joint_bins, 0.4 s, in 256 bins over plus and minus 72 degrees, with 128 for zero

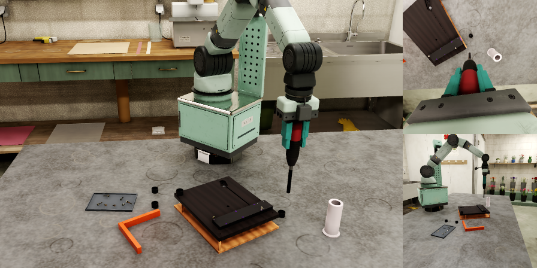R joints -65 37 -7 86 5 56 4, 269 445 280, 0 1 -100, -79 61 0, 34. Camera 1141 840 712, -71 -58 -40, -63 78 0

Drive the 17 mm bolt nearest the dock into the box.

135 125 125 141 130 119 130 65
